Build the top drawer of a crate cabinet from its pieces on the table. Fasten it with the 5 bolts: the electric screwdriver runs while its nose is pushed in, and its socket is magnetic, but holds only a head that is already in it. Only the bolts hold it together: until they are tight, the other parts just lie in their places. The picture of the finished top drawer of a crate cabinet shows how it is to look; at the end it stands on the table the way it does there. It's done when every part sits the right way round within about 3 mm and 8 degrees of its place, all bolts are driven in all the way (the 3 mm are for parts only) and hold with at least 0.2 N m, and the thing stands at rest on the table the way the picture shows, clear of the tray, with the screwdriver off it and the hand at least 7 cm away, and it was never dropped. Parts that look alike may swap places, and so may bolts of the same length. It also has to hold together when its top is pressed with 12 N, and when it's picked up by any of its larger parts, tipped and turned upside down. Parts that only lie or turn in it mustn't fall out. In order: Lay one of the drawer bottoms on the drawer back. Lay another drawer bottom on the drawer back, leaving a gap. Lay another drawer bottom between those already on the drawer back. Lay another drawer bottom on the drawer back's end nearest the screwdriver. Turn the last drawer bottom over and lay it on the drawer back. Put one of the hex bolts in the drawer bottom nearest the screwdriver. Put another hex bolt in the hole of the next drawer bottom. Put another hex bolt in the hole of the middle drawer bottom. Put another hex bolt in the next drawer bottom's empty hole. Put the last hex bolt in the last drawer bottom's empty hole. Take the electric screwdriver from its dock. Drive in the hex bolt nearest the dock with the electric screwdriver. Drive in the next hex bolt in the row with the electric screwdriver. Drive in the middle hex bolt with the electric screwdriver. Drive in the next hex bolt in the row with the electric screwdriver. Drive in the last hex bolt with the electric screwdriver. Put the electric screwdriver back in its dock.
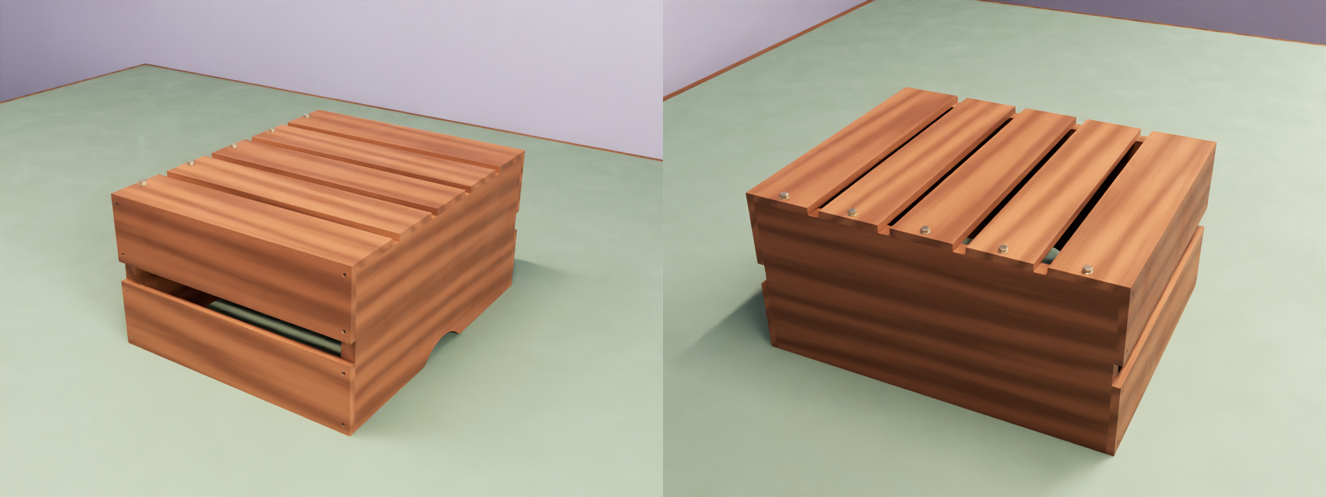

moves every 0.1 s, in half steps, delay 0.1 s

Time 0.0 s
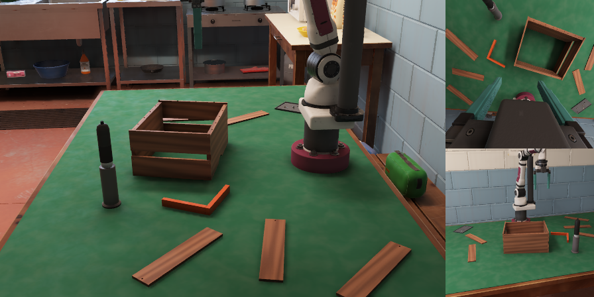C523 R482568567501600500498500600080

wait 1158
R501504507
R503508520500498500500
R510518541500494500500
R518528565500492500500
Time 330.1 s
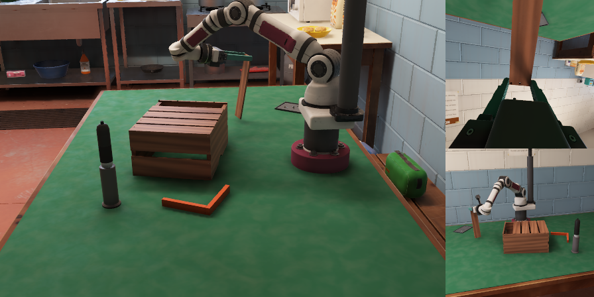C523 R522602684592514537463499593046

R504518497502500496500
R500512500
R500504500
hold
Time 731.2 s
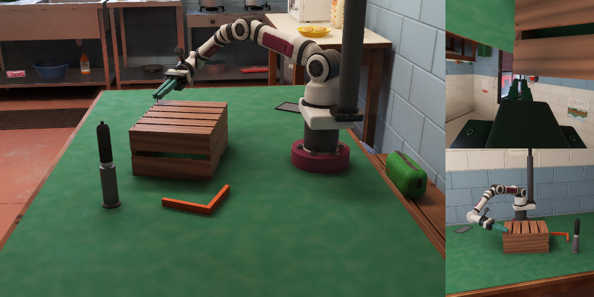C523 R444621631452527416586496450006

hold
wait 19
R500500500502500501500
R500500500504500500500
R500500500507500499500
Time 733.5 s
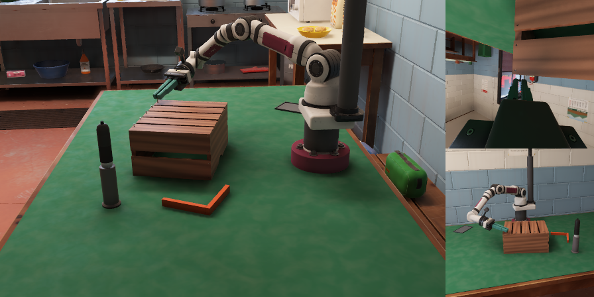C523 R445621632452528417586497449006

hold
hold
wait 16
R500504500
R500508500
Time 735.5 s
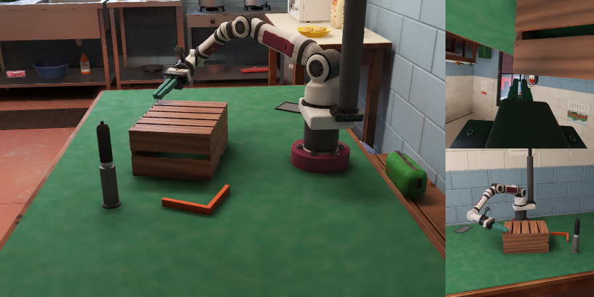C523 R445621632452530417586497449006

R500508500
hold
hold
hold
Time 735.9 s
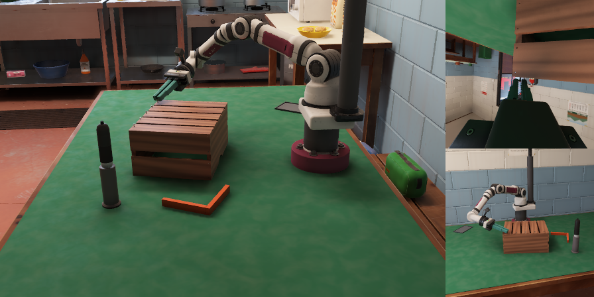C523 R445622632452530417586497449006

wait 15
R500500500500500500514
R500500500500500500509
hold
hold
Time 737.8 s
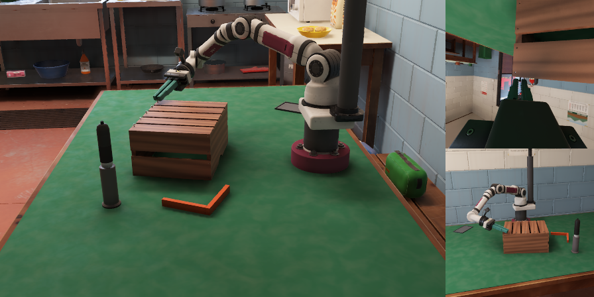C523 R445622632452530417586497449013

hold
hold
hold
hold
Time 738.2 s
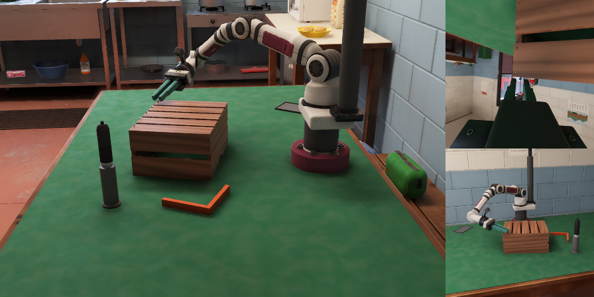C523 R445622632452530417586497449015

hold
hold
hold
hold
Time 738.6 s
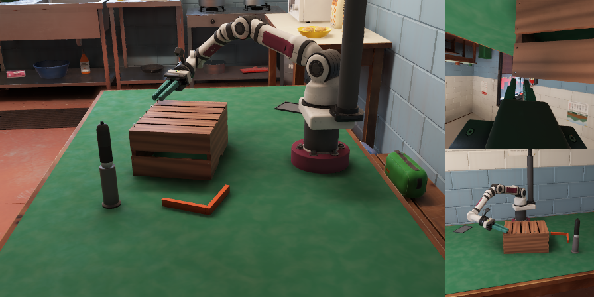C523 R445622632452530417586497449015

hold
hold
hold
hold
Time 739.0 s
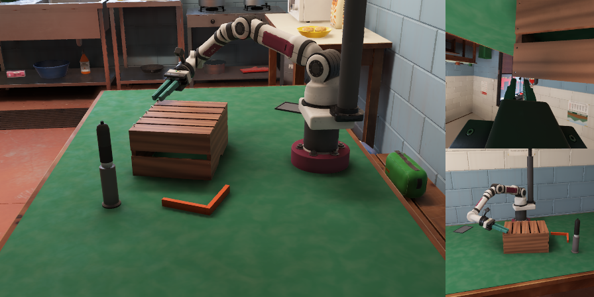C523 R445622632452530417586497449015

hold
hold
hold
hold
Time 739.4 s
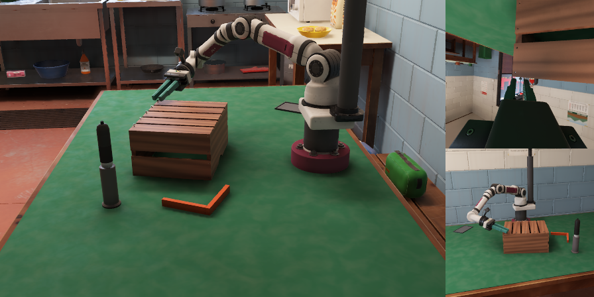C523 R445622632452530417586497449015

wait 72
R500496500
R499484497
R498472490506496496500
R498466472522488489500
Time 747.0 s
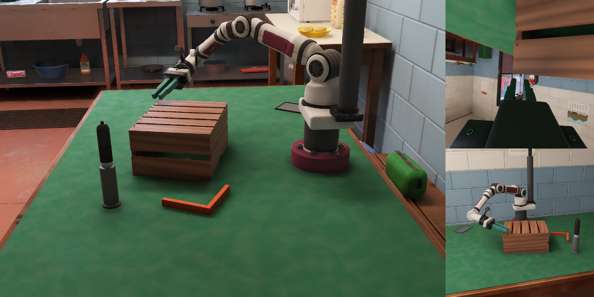C523 R445619631453532417587497450015

R498468456539480481500
R495478444549472478500
R495488435555468476500
R496492428557468480500
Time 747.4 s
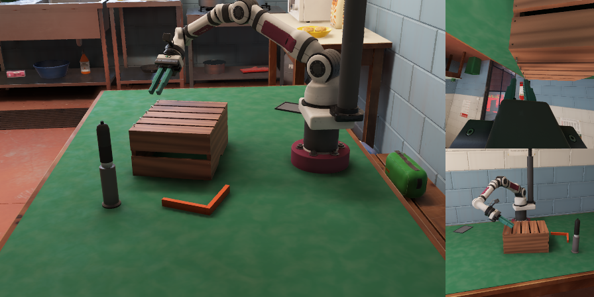C523 R444615620474563426594498466015

R495492426558468482537
R495494426558466487500
R493496425556464491500
R492496422557462493500
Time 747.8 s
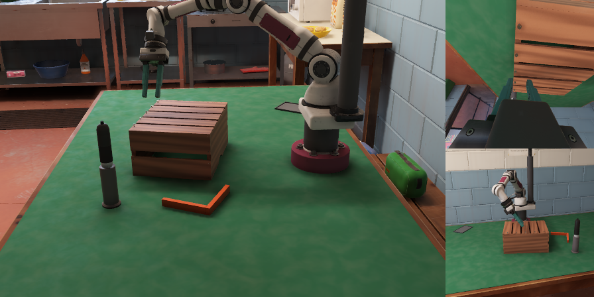C523 R443614604496589455599499489044

R492496418557462498500
R491496412555462503500
R493498409553460507500
R494498405551458510500
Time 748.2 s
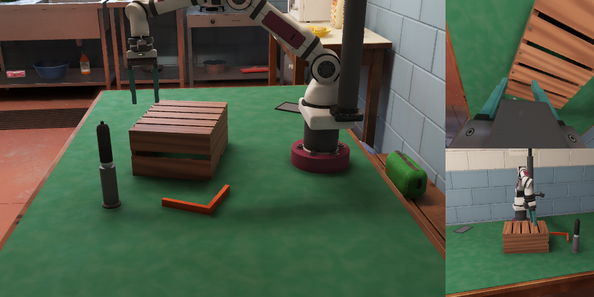C523 R442613587502600495599499516052

R495498403549456514500
R493502402546454516500
R491506399538454517500
R488508395533452519500
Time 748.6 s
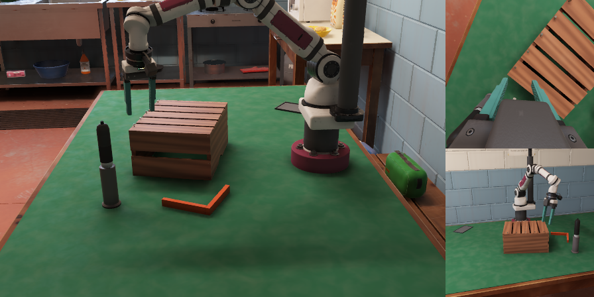C523 R440613567487596526588499547052

R488510391528452521500
R491510390521450520500
R495512390516450517500
R497516391511450514500
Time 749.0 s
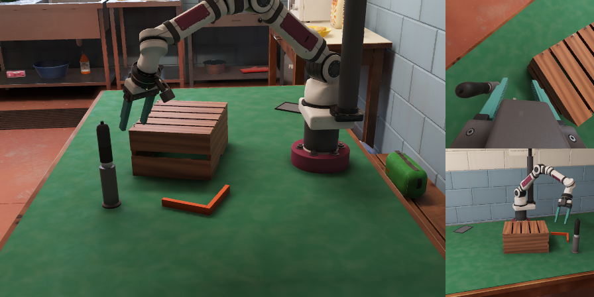C523 R438615544463587534567499575052

R493522398507454513500
R484526411503458508500
R478526437500466504500
R473524473
